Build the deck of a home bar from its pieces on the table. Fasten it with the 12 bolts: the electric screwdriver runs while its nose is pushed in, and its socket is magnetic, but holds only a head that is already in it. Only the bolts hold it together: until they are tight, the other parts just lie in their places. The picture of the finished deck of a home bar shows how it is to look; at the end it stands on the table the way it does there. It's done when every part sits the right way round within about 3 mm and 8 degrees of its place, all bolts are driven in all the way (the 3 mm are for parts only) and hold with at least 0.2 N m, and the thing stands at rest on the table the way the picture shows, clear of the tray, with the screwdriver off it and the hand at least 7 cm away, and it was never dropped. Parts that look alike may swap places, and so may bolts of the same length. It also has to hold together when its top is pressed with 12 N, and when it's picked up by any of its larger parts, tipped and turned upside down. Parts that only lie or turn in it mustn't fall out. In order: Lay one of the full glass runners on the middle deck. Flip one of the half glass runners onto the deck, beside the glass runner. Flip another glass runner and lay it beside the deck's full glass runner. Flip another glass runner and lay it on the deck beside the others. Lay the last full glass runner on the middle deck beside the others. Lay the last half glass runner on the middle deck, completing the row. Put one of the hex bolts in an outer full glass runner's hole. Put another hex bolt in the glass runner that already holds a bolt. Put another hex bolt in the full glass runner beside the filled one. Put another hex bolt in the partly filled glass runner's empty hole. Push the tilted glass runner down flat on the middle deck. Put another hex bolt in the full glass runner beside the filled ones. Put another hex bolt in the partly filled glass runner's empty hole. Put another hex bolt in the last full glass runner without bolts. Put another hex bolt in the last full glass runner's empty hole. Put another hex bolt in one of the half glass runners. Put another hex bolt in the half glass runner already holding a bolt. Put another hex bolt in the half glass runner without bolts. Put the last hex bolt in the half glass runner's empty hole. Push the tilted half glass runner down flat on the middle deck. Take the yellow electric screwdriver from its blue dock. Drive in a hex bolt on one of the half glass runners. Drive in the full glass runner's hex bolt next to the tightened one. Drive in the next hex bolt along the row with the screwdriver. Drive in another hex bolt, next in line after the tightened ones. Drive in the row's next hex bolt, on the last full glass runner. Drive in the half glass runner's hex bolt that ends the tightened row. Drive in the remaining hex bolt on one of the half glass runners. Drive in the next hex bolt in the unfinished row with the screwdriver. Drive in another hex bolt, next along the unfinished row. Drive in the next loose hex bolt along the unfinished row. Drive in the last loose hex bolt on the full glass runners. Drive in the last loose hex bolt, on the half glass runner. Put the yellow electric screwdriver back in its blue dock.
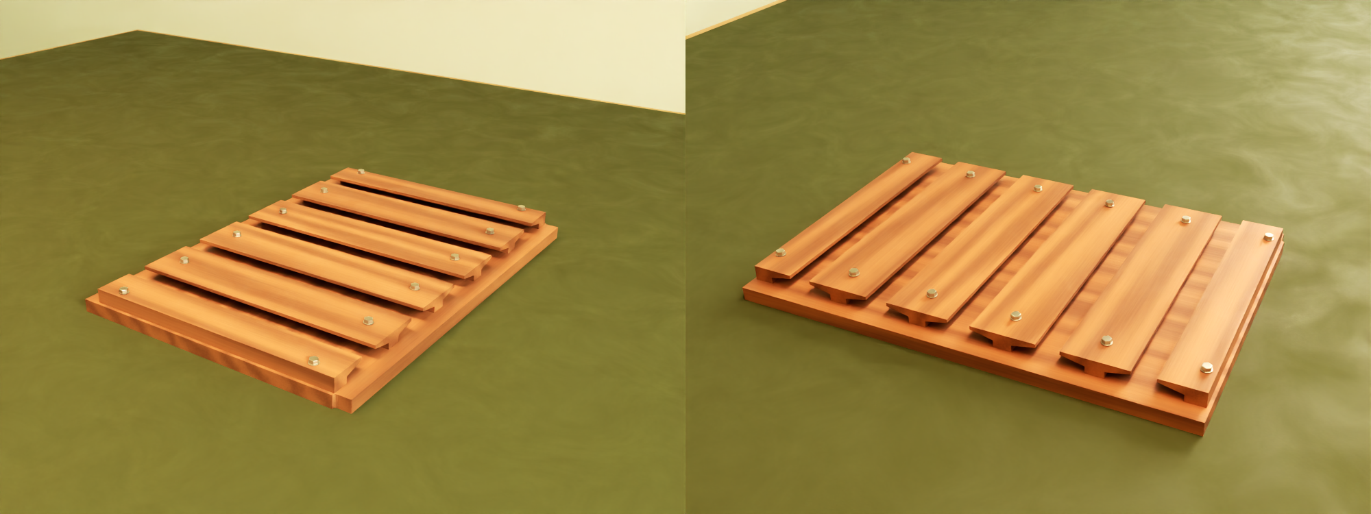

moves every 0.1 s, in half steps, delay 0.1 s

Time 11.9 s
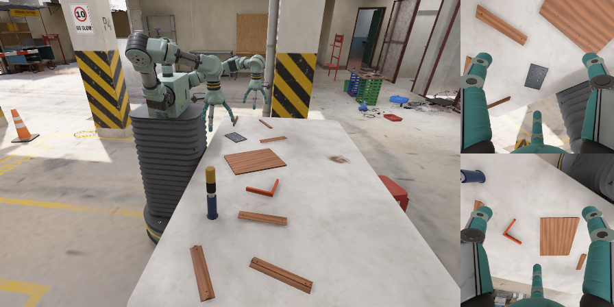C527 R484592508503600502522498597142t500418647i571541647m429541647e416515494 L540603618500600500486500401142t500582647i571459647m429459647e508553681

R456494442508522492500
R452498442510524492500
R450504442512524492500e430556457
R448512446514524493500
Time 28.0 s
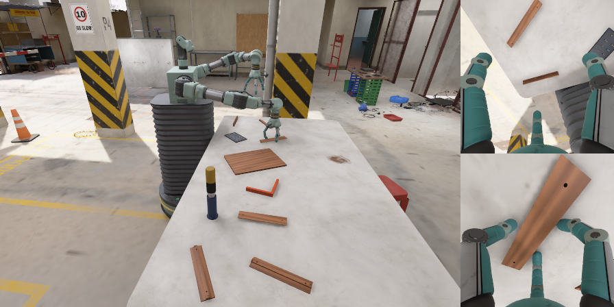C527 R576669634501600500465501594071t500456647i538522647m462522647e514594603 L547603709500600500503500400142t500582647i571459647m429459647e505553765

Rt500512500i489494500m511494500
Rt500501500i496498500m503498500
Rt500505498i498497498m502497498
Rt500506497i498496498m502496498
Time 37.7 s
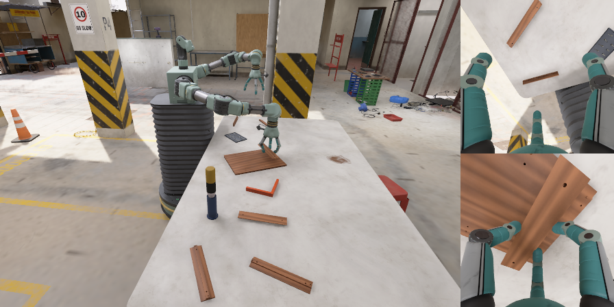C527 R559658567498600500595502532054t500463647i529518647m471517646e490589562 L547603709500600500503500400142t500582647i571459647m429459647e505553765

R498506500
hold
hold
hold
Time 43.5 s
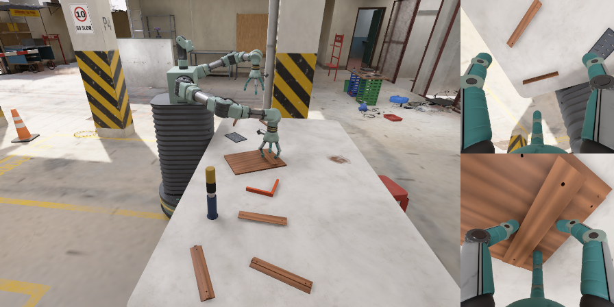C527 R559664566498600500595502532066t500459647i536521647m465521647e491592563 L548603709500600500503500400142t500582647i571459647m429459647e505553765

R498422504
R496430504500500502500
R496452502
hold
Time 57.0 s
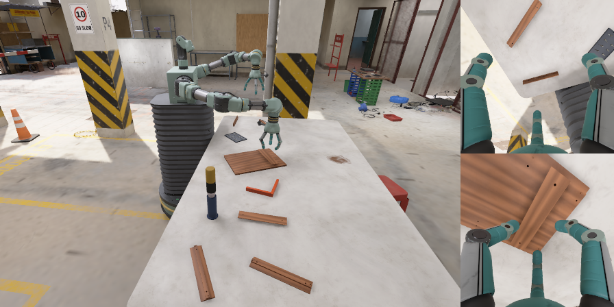C527 R559651567497600500595503532064t500460647i534520647m465520647e491585562 L548603709500600500503500400142t500580647i570460647m430460647e505553765

L512532504500468500500t500466504i456526502m544526502
L520546505500452500500t500470500i460523497m540523497
L526562505500436500500t500476497i470517492m530517492
L530574505500426498500t500478491i477513484m523513484
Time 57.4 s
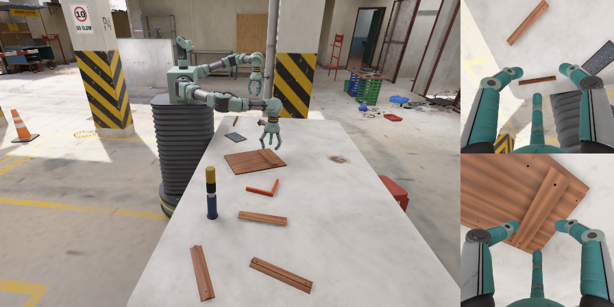C527 R559651567497600500595503531064t500460647i534520647m465520647e491585562 L550608709500600500520500402052t500544651i525486650m475486650e506556765

L532580505500420498500t500478489i483509486m517509486
L534584505500416498500t500480486i487508480m513508480
R496496502 L536584505500414498500t500507495i517490495m483490495
L536584505500414500500t500507494i518489499m482489499
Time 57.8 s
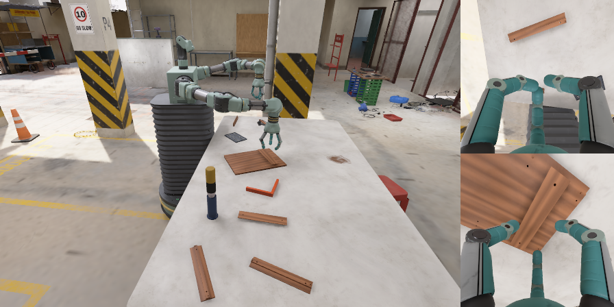C527 R559651567497600500595503532064t500460647i534520647m465520647e491585562 L555620710500600500558500418006t500518637i507498631m493497632e509565764

L536584507500412500500t500511496i519488503m481488503
L536586509500412500500
L536588507500410498500i504497500e511580472
Re506500506 L536592505500408498500
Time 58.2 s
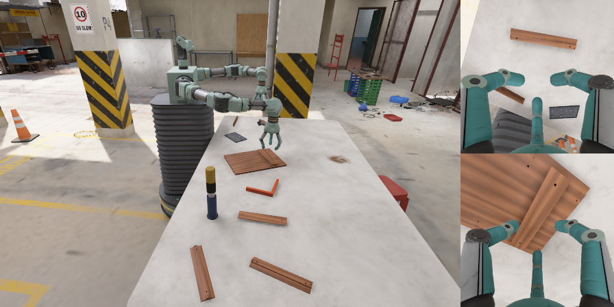C527 R559651567497600500595503531064t500460647i534520647m465520647e491585561 L562635710499600500591501458046t500531633i527485633m473484633e511577760

L536594505500406498500
L534590505500408498500
L532582507500414498500
L530574507500424498500
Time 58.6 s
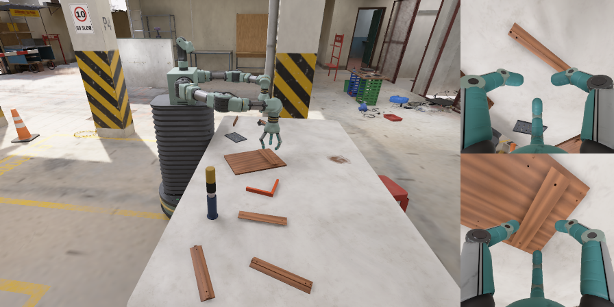C527 R559651566497600500595503532064t500460647i534520647m465520647e490585561 L567647711500600500600500499047t500531633i527484633m473484633e512586757

L524558507500440500500
L516542505500458500500
L508524504500476500500
L502510502500488498500
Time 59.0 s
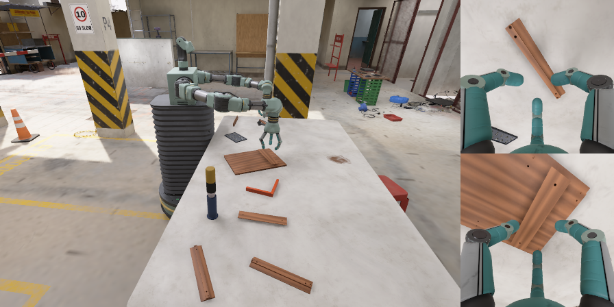C527 R559651567497600500595503532064t500460647i534520647m465520647e491585561 L571657712499600500595501531047t500531633i527484633m473484633e512594752

hold
hold
hold
hold
hold
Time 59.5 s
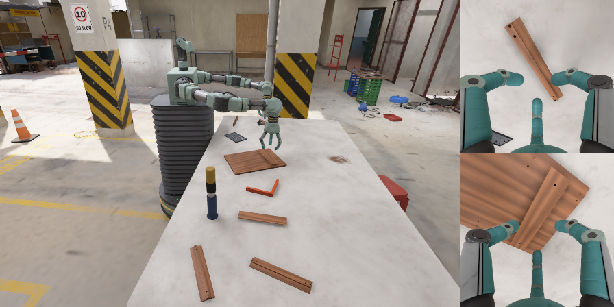C527 R559651567497600500595503532064t500460647i534520647m465520647e491585561 L571658712500600500594500534047t500531633i527484633m473484633e512595752

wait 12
L496498502
L498504502
L498512500
L498528498
L498542496500500498500
L498552496
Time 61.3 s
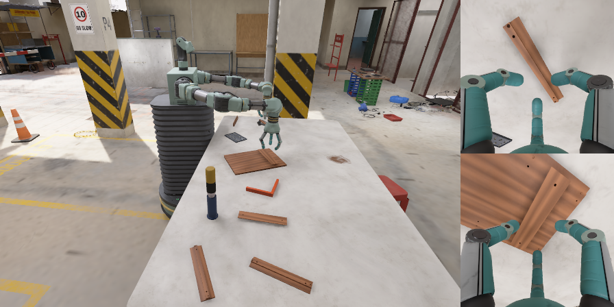C527 R559651567497600500595503532064t500460647i534520647m465520647e491585561 L571660712500600500594500534047t500531633i527484633m473484633e512596751

L498554498502500496500
L496550498
L498540500
L498530500
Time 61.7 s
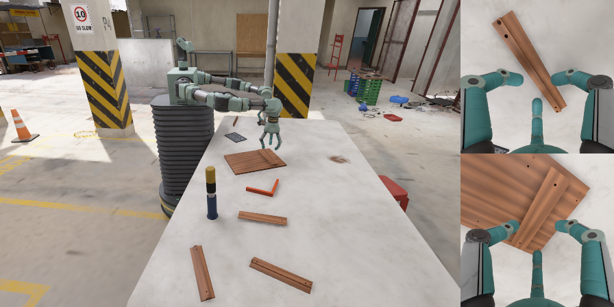C527 R559651567497600500595503531064t500460647i534520647m465520647e491585561 L572668711501600501594499534047t500531633i527484633m473484633e512601749

L498520500
L496512500
L496508502
hold
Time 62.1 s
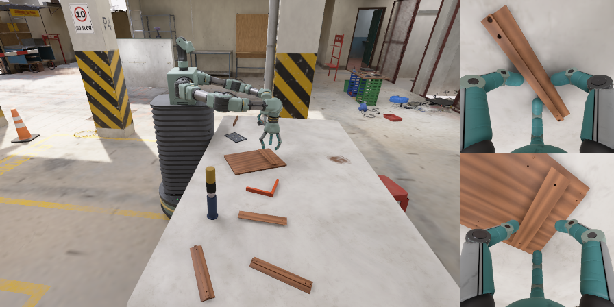C527 R559651567497600500595503532064t500460647i534520647m465520647e491585561 L572672711502600501594498534047t500531633i527484633m473484633e511603748

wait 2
Lt500501500i499501500m501501500
Lt500499500i497502499m503502499
hold
Lt500499499
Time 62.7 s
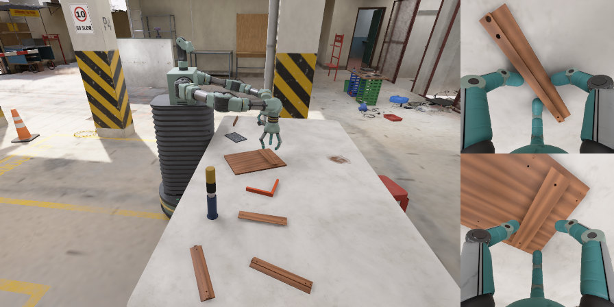C527 R559651567497600500595503532064t500460647i534520647m465520647e491585561 L572673711502600501594498534046t500532633i526485632m473485632e511603748

Lt500499499
hold
Lm501500500
Lt500498500i498501500m502501500
hold
Lt500498500i498501500m502501500
Li498501500m502501500
Lt500499500
Lt500498500
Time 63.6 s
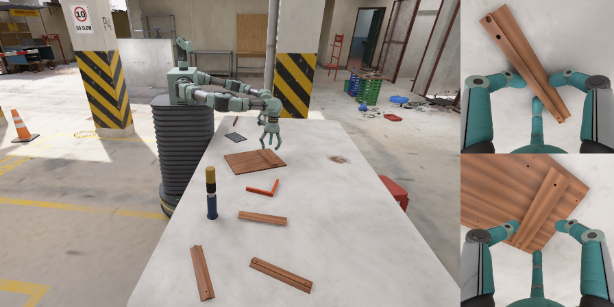C527 R559651567497600500595503532064t500460647i534520647m465520647e491585561 L572673711502600501594498534037t500528632i522487632m478487632e511604748

Li499501500m501501500
hold
Lm501501500
hold
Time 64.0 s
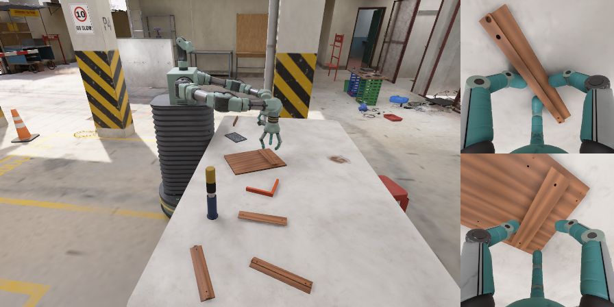C527 R559651567497600500595503532064t500460647i534520647m465520647e491585561 L572673711502600501594498534036t500528633i521487632m479487632e511604748

Lt500498499
L496500500
L496502500
hold
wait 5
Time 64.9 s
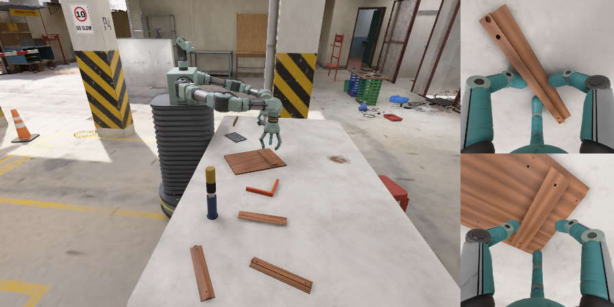C527 R559651567497600500595503532064t500460647i534520647m465520647e491585561 L572673711502600501594498534035t500528632i521487632m479487632e511604748

hold
hold
hold
L496504500
L498506502
hold
hold
Li499502500
Lm500502500
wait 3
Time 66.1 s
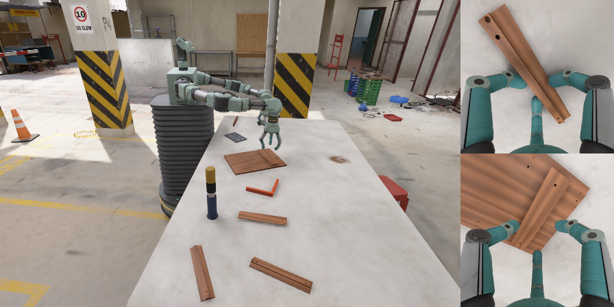C527 R559651567497600500595503532064t500460647i534520647m465520647e491585562 L572673711502600501594498534035t500527632i521487631m479487631e511604748

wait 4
L496502500
L496498502
L496490502
L496482502
L496468502i499501500m501501500
L496452504
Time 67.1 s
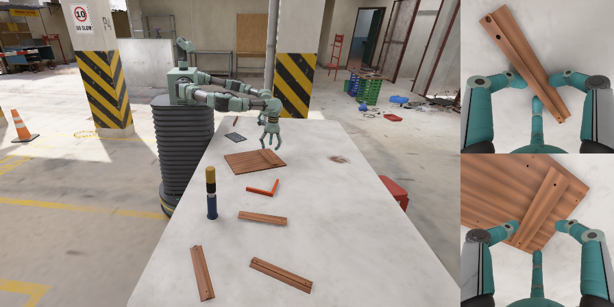C527 R559651567497600500595503532064t500460647i534520647m465520647e491585561 L572672711502600501594498534035t500528632i520488632m479488632e512603748

L496438504
L498428504
L498424502
L498426502
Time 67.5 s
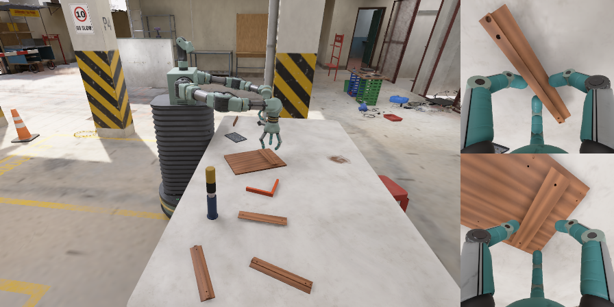C527 R559651567497600500595503531064t500460647i534520647m465520647e491585561 L572664711502600501594498534034t500528632i520488632m479488632e512599750

L498436500
L498450500
L498466500
hold
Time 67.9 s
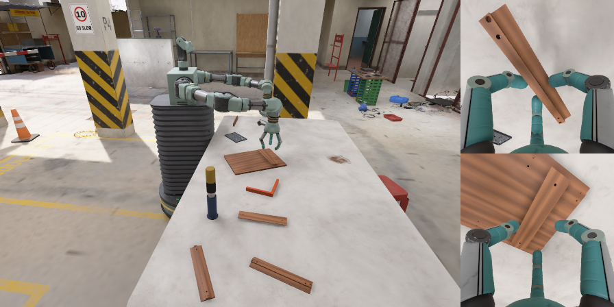C527 R559651567497600500595503531064t500460647i534520647m465520647e491585561 L572654711502600501594498534034t500528632i520488632m479488632e513592751

L496490502
hold
hold
hold
hold
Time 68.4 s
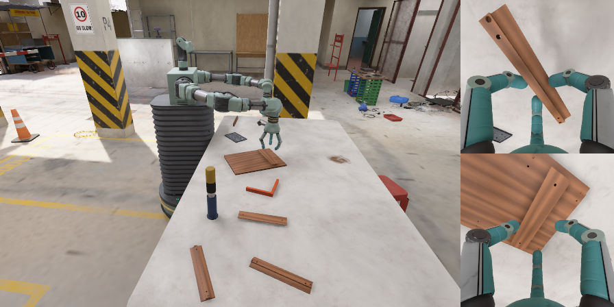C527 R559651567497600500595503532064t500460647i534520647m465520647e491585561 L572653711502600501594498534034t500528632i520488632m479488632e513591751

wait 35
R496496504500494498500 L496498502500502500500
R492496510502486498500 L492498500500504500500
R483496517508470494500t500501499m501499500 L486498497500508500500
R475496527512450492500 L480496493500512500500
R467496535518428491500t500503499i496498499m503498499 L472496491498518500500
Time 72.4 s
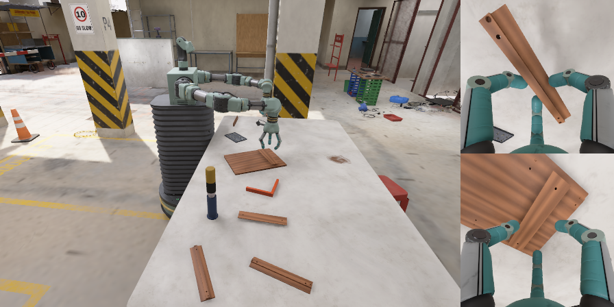C527 R558651568498600502592501540063t500460647i534520647m465520647e490585560 L571653710502600501595498532034t500528632i520488632m479488632e513591752

R460496543522408489500t500508499i489493497m509495498 L466494487498522500500
R456496548527396487500t500515496i481489493m518490494 L459496484498528498500
R452496552529388485500t500523493i473484488m527484489 L451496480500534498500
R452496554529386483500t500496501i507504502m495503502 L445498476500540498500
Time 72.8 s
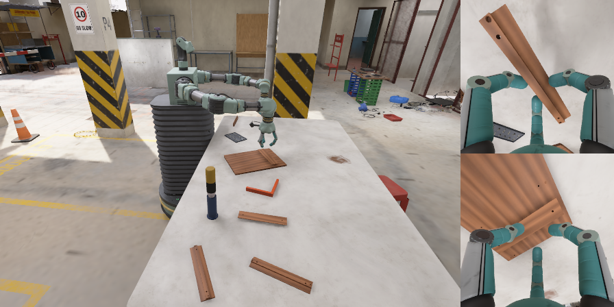C527 R553651574500599513564490576035t500472644i521512643m478513643e484585555 L566653708502600500598498520034t500528632i520488632m479488632e512591755

R452496554531386483500t500488504 L439496472500544500500
R452496556531388479500t500486505i517510507m484509507 L435496470500548500500e496508512
R450496556533390473500m493504502 L433494469498548500500
R448496560535394463500t500501500i501500500m499500500 L431494467498550500500
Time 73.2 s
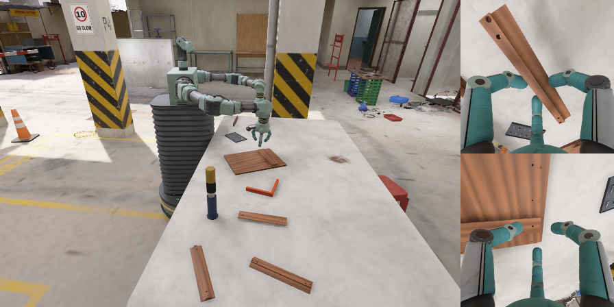C527 R546651583497596528510472596052t500465647i529517646m471517647e479586552 L558653704503600500600497497034t500528632i520488632m479488632e511591758

R446498560540398457500 L431494467498550500500
R446498560544400452500t500503499i497498499m504498499 L429494467500550500500
R446498558548402450500t500508498i489494497m511494497 L429494467500550500500
R448498560550404446500t500515495i481489493m520489493 L429494467500550500500
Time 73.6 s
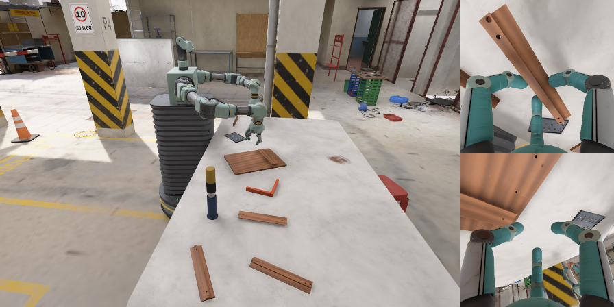C527 R538651592497589546453458578049t500467646i528516646m472516646e473589548 L547652698503600499596497471034t500528632i520488632m479488632e511592760

R448496560550406444500t500523490i472484485m528484485 L429494467498552500500
R448496562550410440500t500495502i507504503m493504503 L431494467498552500500
R446496562550416436500 L431494467498552500500
R444498564551422430500 L429494467500550500500
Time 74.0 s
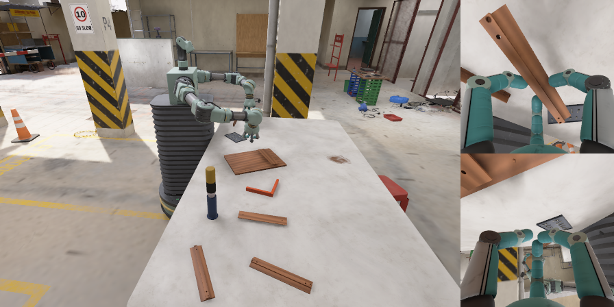C527 R531650602493575566413463533018t500479643i514508641m487508641e468593546 L537652693503600497585496447034t500528632i520488632m479488632e511591761

R441500566553430422500 L429494469500550500500
R439502566555436416500 L429496469500550500500
R441502568559440414500 L429496469498550498500
R441500568559444412500 L431498469498548498500t500497500i499502500m501501500
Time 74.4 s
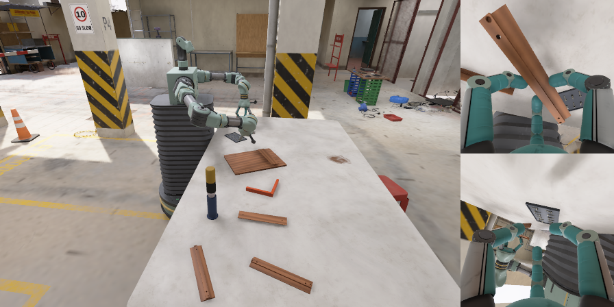C527 R522650612492557582400498491045t500469646i527515646m474515647e462598544 L527651688503600497568496427034t500528632i520488632m479488632e511590759

R443500568557448410500 L437498472498546500500
R441500570556452406500 L443498474500542500500t500497499
R439500570554460402500e484546505 L451496478500538500500
R437500572552466398500 L457496480500532500500
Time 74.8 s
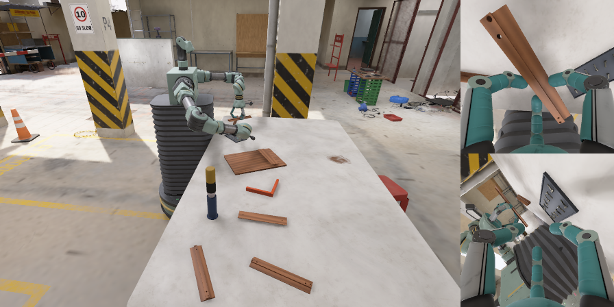C527 R514650622489535593417548472045t500469646i527515646m474515647e458604544 L518651683502600496548495413034t500527633i520488632m480487632e512589756

R437500574552474396500 L463496483498526500500i499501499
R437500578550480396500 L470496487498520500500
R439500582550482402500 L476494491498516500500
R443500586543486412500 L484494493500510500500
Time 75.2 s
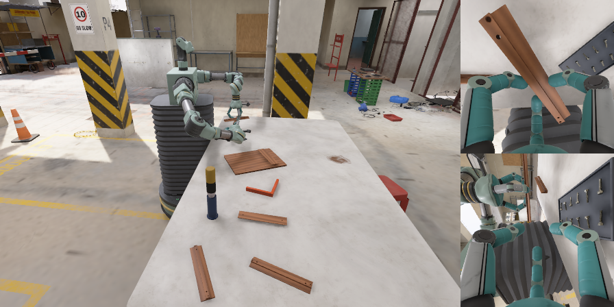C527 R504650634488515598458589481045t500469646i527515646m474515647e455611545 L512651680502600495535494407033t500527633i519488632m480487632e513589754

R453500590535488427500 L490496498
R463498591526492447500
R473498591515496469500
R481498579509498484500e519538529
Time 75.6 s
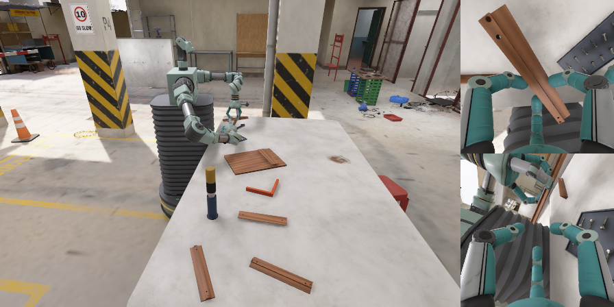C527 R497650647485501599495600498045t500469646i527515646m474515647e454622549 L511651680502600495532495406033t500527633i519488632m480487632e513588753

R486498563
R490496544
hold
hold
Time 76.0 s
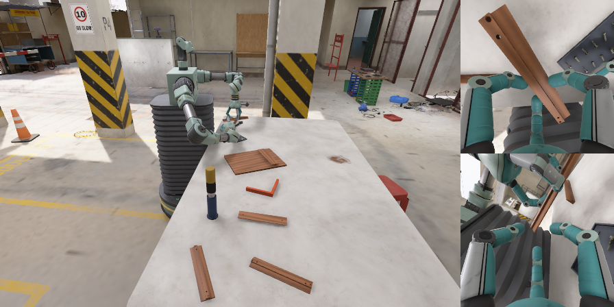C527 R495650656484499599499600500045t500469646i527515646m474515647e456627552 L511651680502600495532495406033t500527633i519488632m480487632e513588753

R498498506
hold
hold
hold
hold
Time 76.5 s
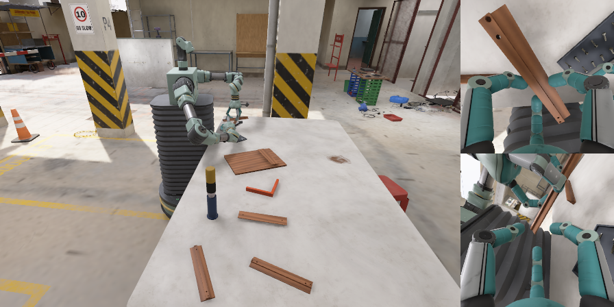C527 R495650657484500599499600500045t500469646i527515646m474515647e456627553 L511651680502600495532495406033t500527633i519488632m480487632e513588753

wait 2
R498498502498500498500
R496502508494500498500
R495506518490500496500
R493508532486500493500
R490508544486500493500
R488506554
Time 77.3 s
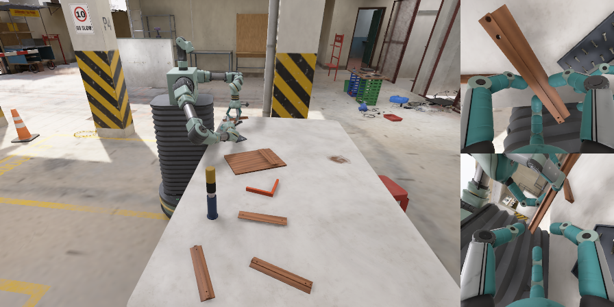C527 R495651659484504599501600497045t500469646i527515646m474515647e457627553 L511651680502600495532495406033t500527633i519488632m480487632e513588753

R488504560
R488500556
R490498548
R493498536
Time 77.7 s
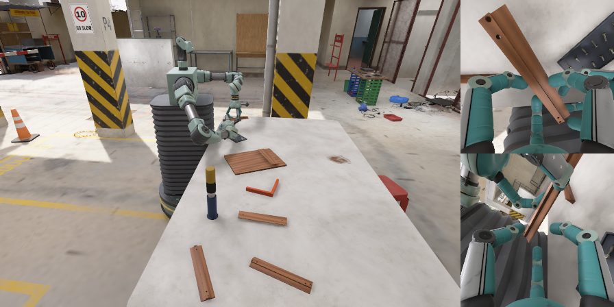C527 R493652667484508598503600492045t500469646i527515646m474515647e460629556 L511651680502600495532495406033t500527633i519488632m480487632e513588753

R495496526
hold
hold
hold
